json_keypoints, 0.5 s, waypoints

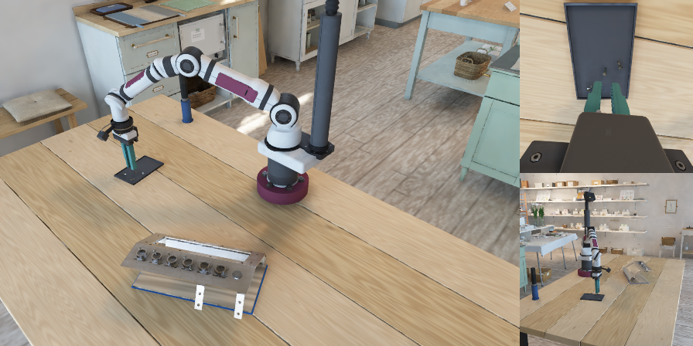R 295 -427 47, 2 2 -100, -9 100 2, 13. Camera 838 678 850, -59 -55 -59, -68 73 0
{"arm": {"points": [293.4, -429.3, 166.8, 296.8, -443.8, 46.5, 294.0, -410.8, 47.0]}}

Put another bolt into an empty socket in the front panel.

{"arm": {"points": [291.5, -431.9, 142.6, 293.7, -448.3, 22.6, 291.1, -415.2, 22.6]}}
